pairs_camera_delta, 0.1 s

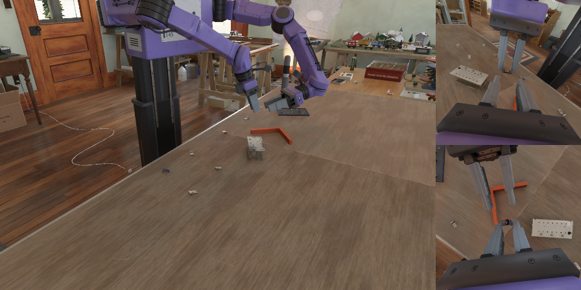R 144 -147 1159, 35 81 48, 20 44 -88, 23. L 202 -153 1177, -92 40 -3, -22 -44 87, 34. Base. Camera 524, 0 -89 -45

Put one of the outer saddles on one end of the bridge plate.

R: position x=-13 y=-5 z=-12 rotation rx=+1.3 ry=+5.1 rz=+3.5 grip=-22 | L: position x=+30 y=-21 z=+24 rotation rx=+0.0 ry=-0.2 rz=+0.4 | base forward=+0 left=+0 turn_left=+0.0
